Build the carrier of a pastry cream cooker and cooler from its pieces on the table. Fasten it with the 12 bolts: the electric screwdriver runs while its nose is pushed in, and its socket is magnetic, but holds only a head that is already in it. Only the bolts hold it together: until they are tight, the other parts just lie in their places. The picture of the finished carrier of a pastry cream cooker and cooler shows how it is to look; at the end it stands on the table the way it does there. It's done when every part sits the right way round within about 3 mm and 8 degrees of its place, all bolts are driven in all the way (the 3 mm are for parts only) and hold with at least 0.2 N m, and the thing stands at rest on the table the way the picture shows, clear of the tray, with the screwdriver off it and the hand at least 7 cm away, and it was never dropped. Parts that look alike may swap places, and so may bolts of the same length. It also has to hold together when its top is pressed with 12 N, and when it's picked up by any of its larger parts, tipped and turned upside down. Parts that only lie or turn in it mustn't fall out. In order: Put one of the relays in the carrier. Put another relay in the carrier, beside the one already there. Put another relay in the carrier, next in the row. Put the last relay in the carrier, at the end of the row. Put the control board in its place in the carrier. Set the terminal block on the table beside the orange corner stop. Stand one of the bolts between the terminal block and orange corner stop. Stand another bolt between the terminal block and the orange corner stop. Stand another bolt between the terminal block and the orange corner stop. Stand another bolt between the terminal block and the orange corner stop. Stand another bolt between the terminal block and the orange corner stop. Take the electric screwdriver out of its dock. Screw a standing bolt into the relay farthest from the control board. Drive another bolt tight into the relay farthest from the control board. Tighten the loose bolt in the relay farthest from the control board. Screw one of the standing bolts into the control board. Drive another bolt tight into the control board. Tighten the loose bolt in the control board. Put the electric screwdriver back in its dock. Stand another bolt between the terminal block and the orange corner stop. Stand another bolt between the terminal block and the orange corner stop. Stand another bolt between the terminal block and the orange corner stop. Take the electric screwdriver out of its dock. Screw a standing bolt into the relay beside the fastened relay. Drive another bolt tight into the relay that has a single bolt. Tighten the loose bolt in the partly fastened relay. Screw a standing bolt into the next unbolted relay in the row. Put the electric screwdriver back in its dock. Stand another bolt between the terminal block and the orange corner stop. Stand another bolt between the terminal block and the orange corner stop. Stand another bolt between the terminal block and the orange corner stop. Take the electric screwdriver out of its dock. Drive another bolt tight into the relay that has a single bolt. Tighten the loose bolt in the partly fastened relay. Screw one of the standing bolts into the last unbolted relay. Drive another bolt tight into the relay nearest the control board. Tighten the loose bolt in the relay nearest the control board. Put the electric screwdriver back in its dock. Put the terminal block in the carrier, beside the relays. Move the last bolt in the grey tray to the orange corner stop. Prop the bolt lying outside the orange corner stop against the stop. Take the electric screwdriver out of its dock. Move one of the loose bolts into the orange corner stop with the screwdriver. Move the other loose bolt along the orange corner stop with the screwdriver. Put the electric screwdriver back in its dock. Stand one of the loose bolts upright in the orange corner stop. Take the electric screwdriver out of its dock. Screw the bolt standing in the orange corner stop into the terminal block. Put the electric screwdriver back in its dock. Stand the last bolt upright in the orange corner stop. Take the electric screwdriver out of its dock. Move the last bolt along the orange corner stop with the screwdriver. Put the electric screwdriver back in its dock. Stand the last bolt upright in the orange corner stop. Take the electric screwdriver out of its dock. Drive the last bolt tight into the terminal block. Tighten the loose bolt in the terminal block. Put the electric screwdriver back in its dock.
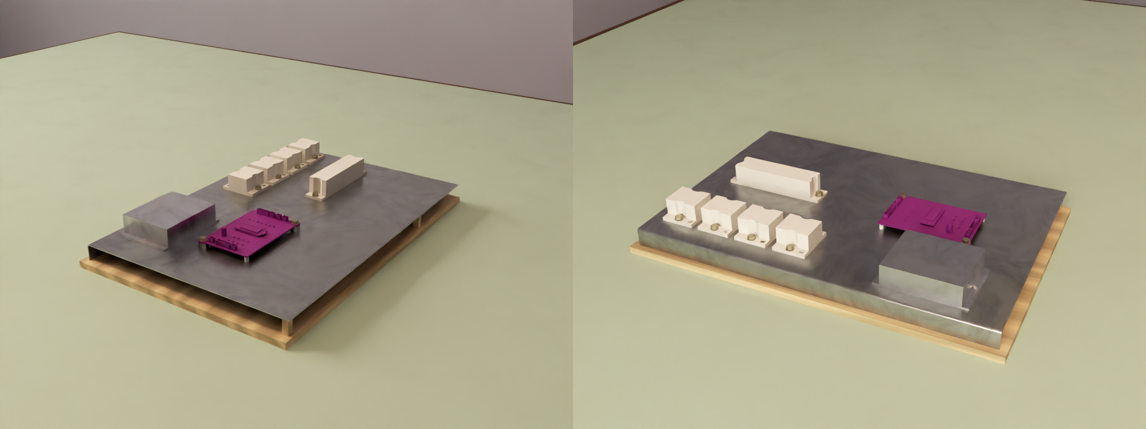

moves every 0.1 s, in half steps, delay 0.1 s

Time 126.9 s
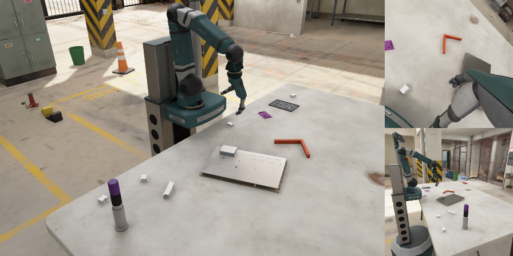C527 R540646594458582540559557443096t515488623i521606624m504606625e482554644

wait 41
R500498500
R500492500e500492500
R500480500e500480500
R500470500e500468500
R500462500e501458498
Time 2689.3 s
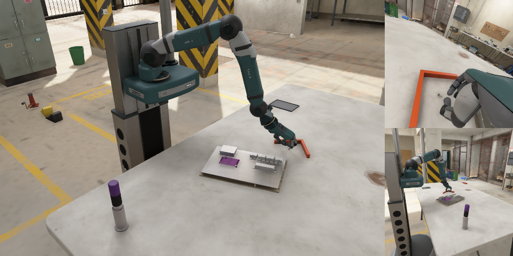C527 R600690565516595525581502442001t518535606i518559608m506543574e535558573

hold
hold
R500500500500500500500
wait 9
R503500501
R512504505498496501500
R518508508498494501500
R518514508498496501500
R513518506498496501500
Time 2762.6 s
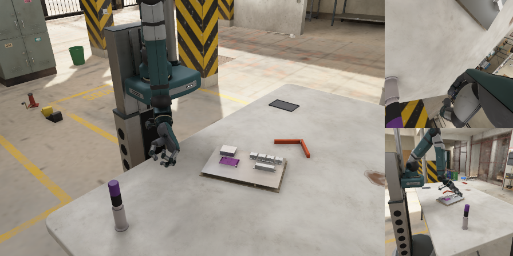C527 R461645472450531419579555473004t518533606i518560608m507544574e464522532

R460500496500510500500 B521499450
R484500499 B516499459
R511498501500496500500 B509500475
R534498502500490500500 B503500488
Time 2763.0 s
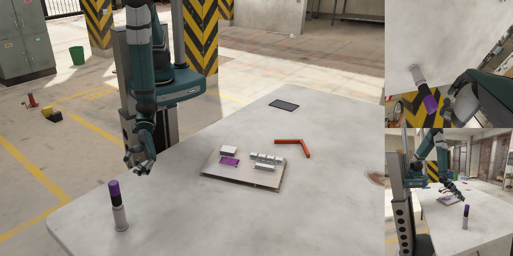C527 R446645466439531428574555461004t518533606i518560608m507544574e458522525

R537498502500490500500 B500500484
R514500501500496500500 B500500473
R489502500500502500500 B500500470
R490502499 B500500481
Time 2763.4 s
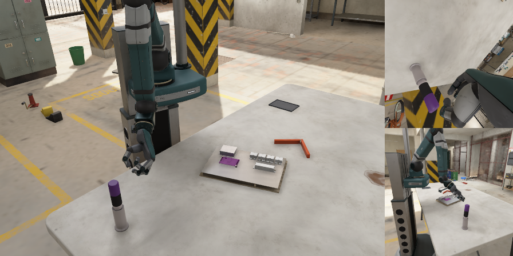C527 R441645466436531430572556459004t518533606i518560608m507544574e456522525

R514498500500496500500
R534498499500492500500
R530500498500494500500
R517500497500496500500
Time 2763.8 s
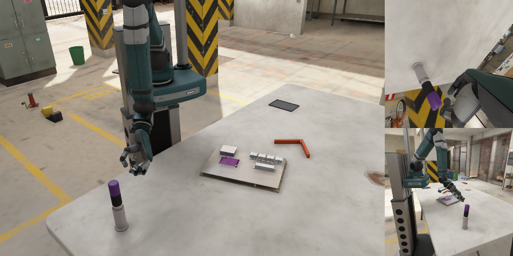C527 R444645466438531428573556461004t518533606i518560608m507544574e457522525

R507500498
hold
hold
hold
hold
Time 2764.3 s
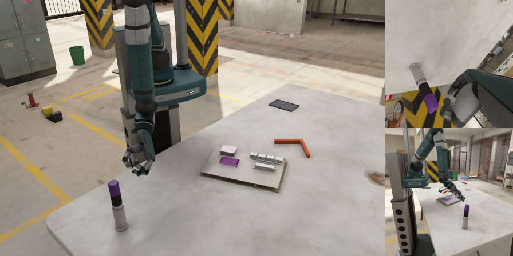C527 R445645466439531427574556462004t518533606i518560608m507544574e457522525

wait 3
E499500
E486498
E459494
E425489
E393484
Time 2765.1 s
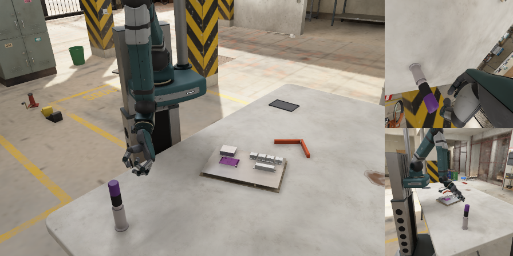C527 R445645466439531427574556462004t518533606i518560608m507544574e457522525

E371481
E360479
E364480
E380482
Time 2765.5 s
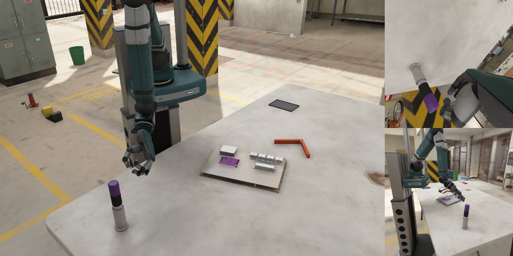C527 R445645466439531427574556462004t518533606i518560608m507544574e457522525

E409486
E445492
hold
hold
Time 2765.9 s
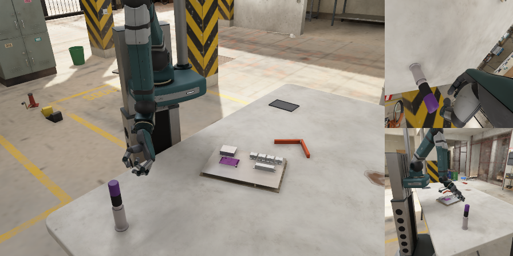C527 R445645466439531427574556462004t518533606i518560608m507544574e457522525

hold
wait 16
Rt500499502i500503502m499500502
Rt500486512i498518508m499503512
Rt500460516i497538510m497527535
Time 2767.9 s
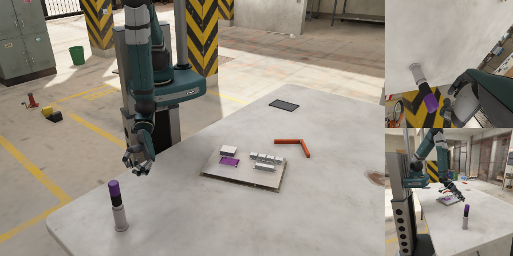C527 R445645466439531427574556462009t518531610i518565611m506544577e457522525

Rt496440504i501557501m497565538
Rt497447491i503550492m497579522
Rt497468487i505527492m499560503
Rt500485488i504514492m501528493
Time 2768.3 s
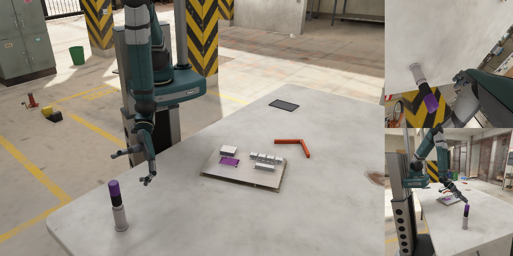C527 R445645466439531427574556462096t514472613i519623611m503618613e457522525

Rm502512494
Ri501505497m501506497
hold
Rt500499500
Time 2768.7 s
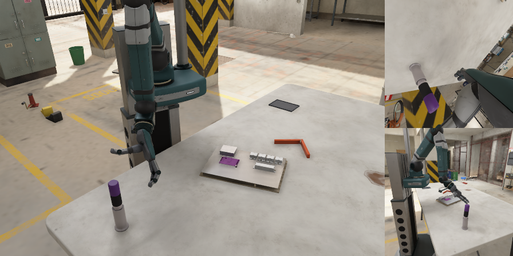C527 R445645466439531427574556462096t515464606i521630607m504630608e457522525

R499500498
R490514488500498506500
R480532475502494514500
R478536469503494516500
R481530472502494514500
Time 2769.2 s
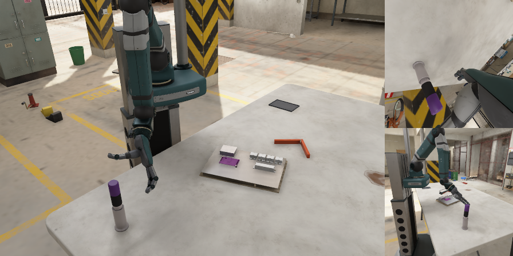C527 R442650461439527426570562465096t515463607i521630607m504630608e456527519

R489518484500496508500
hold
hold
hold
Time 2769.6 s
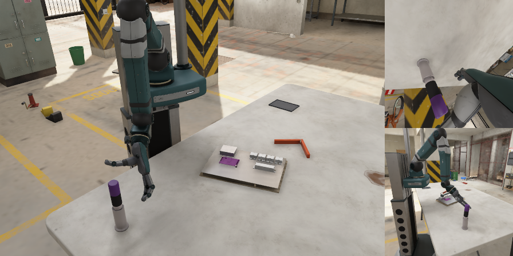C527 R440652459439525425569564466096t515463607i521630607m504630608e455530517

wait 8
R494502495
R480506481500504500500
R465512467500508500500
R455516461500508500500
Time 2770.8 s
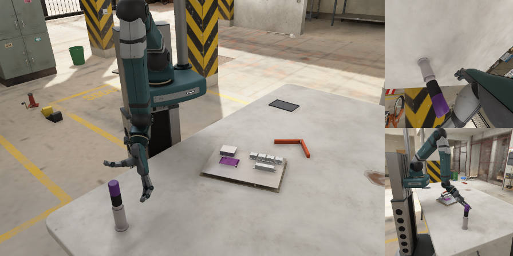C527 R437653457438525426568564464096t515463607i521630607m504630608e453532516

R455516459500508500500
R460512464500508500500
R469508472500506500500
R477506480500504500500
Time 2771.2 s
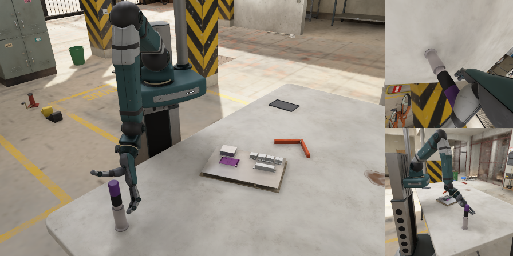C527 R428656448433525430565564460096t515463607i521630607m504630608e448536513

R485506486
R486504489500502500500
R489502491500502500500
R494502495
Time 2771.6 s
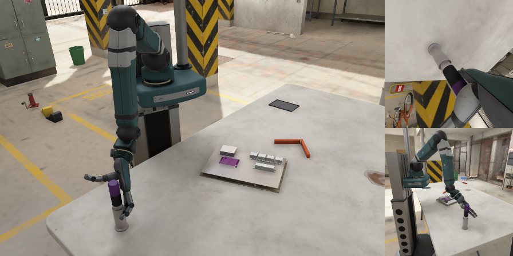C527 R424657445432525431565564459096t515463607i521630607m504630608e447537512

R498500499
hold
hold
hold
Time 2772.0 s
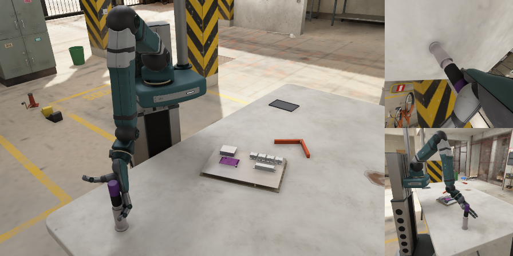C527 R424657445432525431564564459096t515463607i521630607m504630608e447537512

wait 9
Rt503502501i500498501
Rt526519510i501486505m500494502
Rt555552509i502468505m501479506
Rt562586492i502461501m501470506
Rt535606469i501467496m501465501
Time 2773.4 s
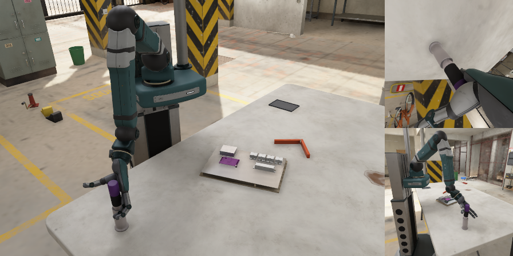C527 R424657445432525431564564459096t553491618i522608612m504617612e447537512

Rt503586464m500477499
Rt488551474i500492496m500484497
Rt485521491i500496497
Rt486516493i500497497m500495499
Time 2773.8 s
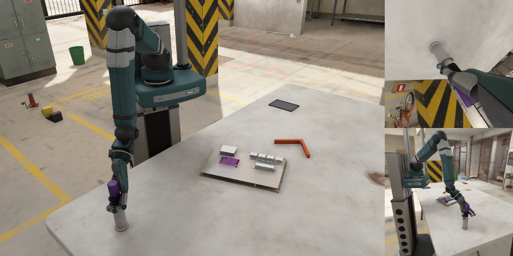C527 R423657445432524431564565459000t580580585i523582606m505586611e447537512

Rt483517493
Rt481518494m500499500
R504502501t478518494
R504504501502504493500t477519493
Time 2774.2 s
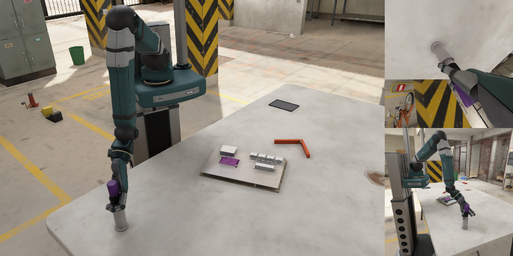C527 R423657445432524431564566461000t579582585i523580604m505584611e447537512

R502506499510506491500t474520492
R500506500516506489500t473520492i501499500
R501506502517508489500t472520491
R503504503517508489500t471520490
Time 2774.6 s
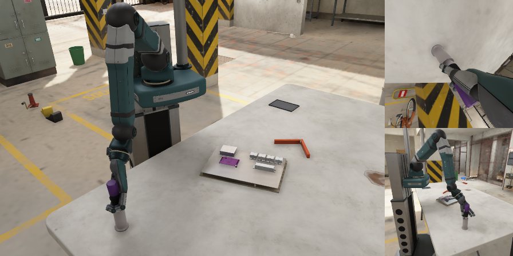C527 R423659445432534435565568467000t574585585i523580604m505584611e447535514

R506502505516508489500t470520490
R507500504512508490500t470519490i501499500
R509500502t471519489m500496498
R512500499502504493500t487511494m500486492
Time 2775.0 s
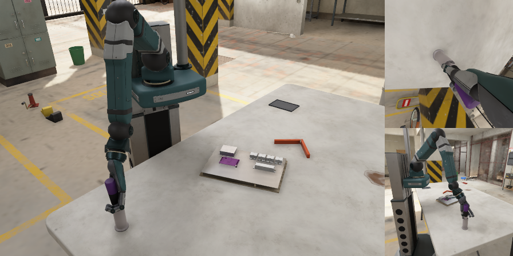C527 R421660446432541440567569472000t571589583i523580604m505583611e446534515

R516502499504504493500t491508496m500486492
R518502499506504492500t492507497m500487491
R518504497506504492500t492507497m500489490
R515504495504504493500m500490490
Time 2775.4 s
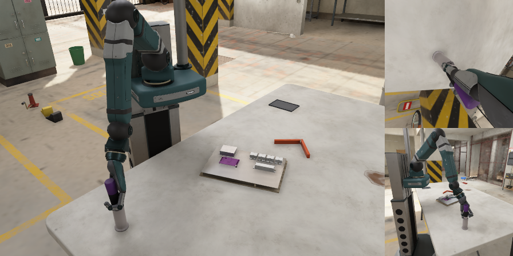C527 R422660446432545442568568473000t573589581i523580604m505566600e447534515

R513504496505504494500m500491489
R511504495505504494500i499500500m500493489
R507504494503504495500m500493489
R503504495m500493488
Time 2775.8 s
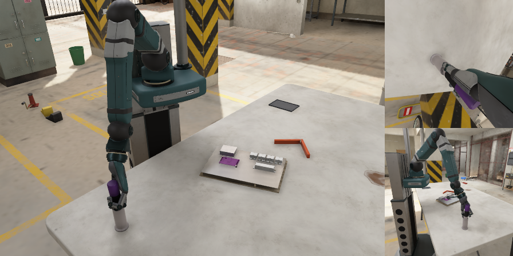C527 R424661446433549445570567475000t572590580i523580604m505557587e447534515

R501504496499502498500m500493488
R501502496499504498500i500495496m500499499
Ri500493495m500500499
Ri500493496m500500498
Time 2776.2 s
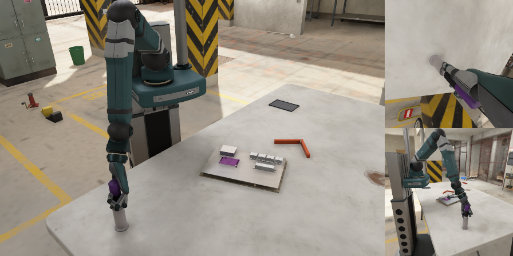C527 R424662446433551446570567475000t573590581i523577602m505551580e448534515

R499500498498502499500i500493496m500499497
Ri500492495m500499496
Ri500492495m500499496
Ri500493495m500499495
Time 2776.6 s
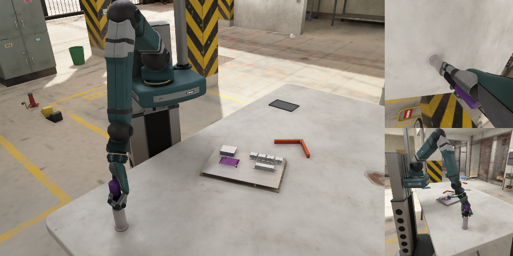C527 R425662446433551446570567476000t573590581i523566596m505551579e448534515

Rm500499495
Ri500496496m500499495
Ri500496496m500499495
Ri500496496m500499495
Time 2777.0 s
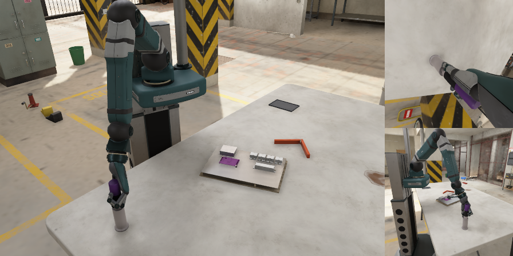C527 R425662446433551446570567476000t573590580i523563593m505549577e448534515

Ri500496496m500499495
R498496499i500496496m500499495
R498492501
R498484501i500496496m500499495
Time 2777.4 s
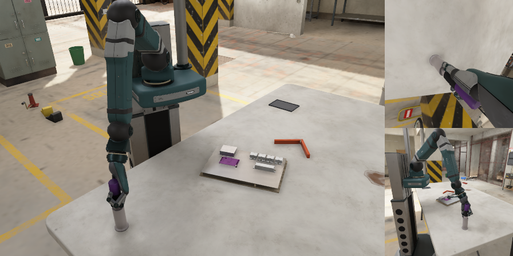C527 R424661446433550446570567475000t572591579i523561591m505548576e448533515

R498478501m500499495
R499472502
R501468502i499496496m500499495
R502460501
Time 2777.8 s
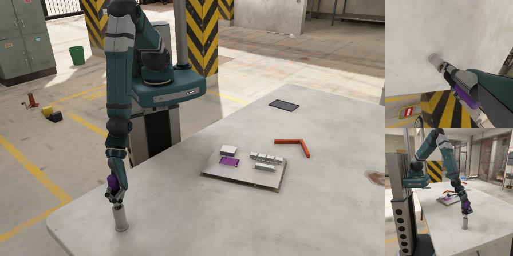C527 R424657446432550446570566474000t572592579i523560591m505547575e448531517

R502456501i500496496m500499495
R500452500i501496496m500500494
R499452498m500500494
R501452498
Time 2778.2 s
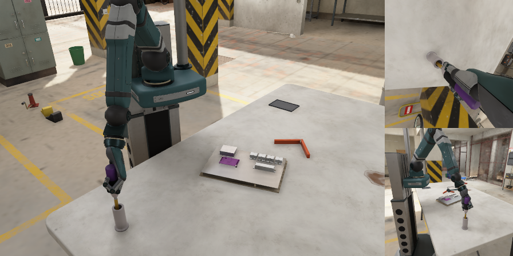C527 R424646446432550446570566474000t573592578i523558590m505546574e449523525

R502452499i499497496m500500494
R501458502i499497496
R500464500i499497496
R500476500i500497496m500500494
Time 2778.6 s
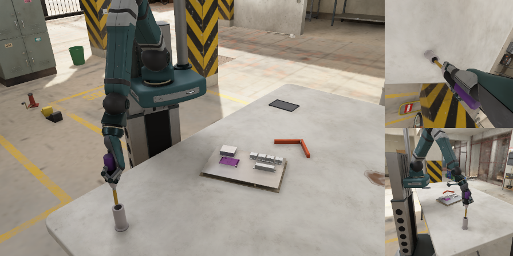C527 R424637446432550446570566474000t571593578i522557588m505545574e451518530

Ri500497496
Ri501497496
Rm500500494
Ri500497495
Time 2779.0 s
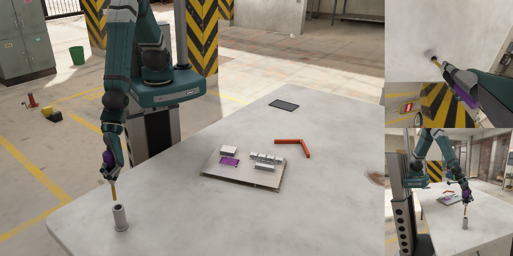C527 R424636446432550446570566474000t571593578i522555588m505545574e451517531

hold
Ri500497495
Rm500500494
hold
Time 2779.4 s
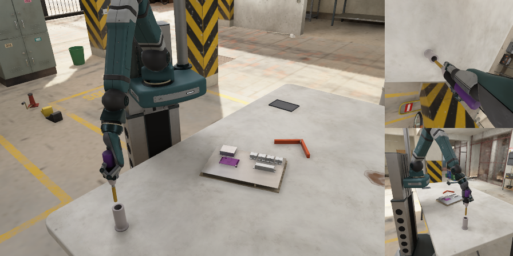C527 R424636446432550446570566474000t572592578i522554587m505544574e451517531

Ri500497495
hold
hold
hold
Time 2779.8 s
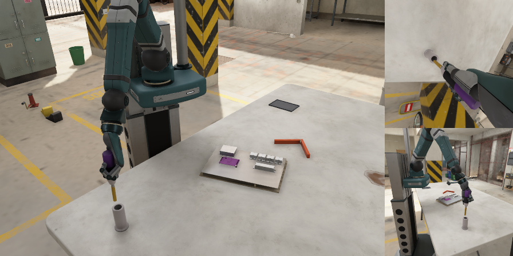C527 R424636446432550446570566474000t572592578i522554587m505544573e451517531

hold
Ri500497495
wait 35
E502500
E514501
E538505
E569509
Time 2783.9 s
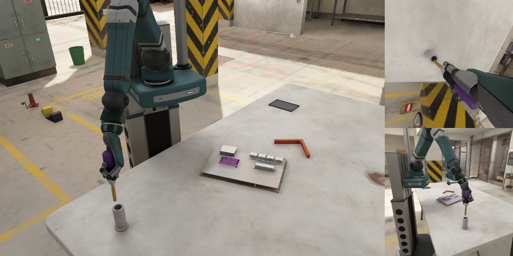C527 R424636446432550446570566474000t572592578i522554587m505544573e451517531

E600513
E626516
E645519
E656521
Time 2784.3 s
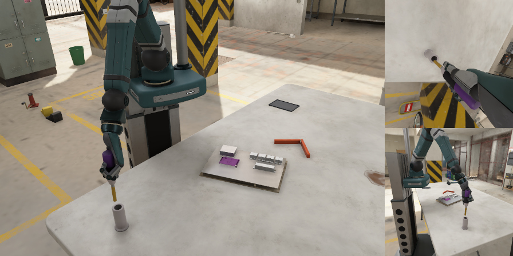C527 R424636446432550446570566474000t572592578i522554587m505544573e451517531

E658521
E651520
R503498500501500498500 E635518
E611515
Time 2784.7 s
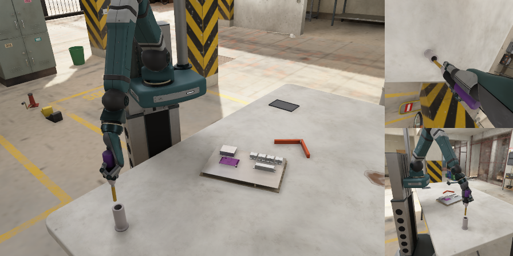C527 R424636446432550446570566474000t572592578i522554587m505544573e451517531

E581511
E548506
hold
hold
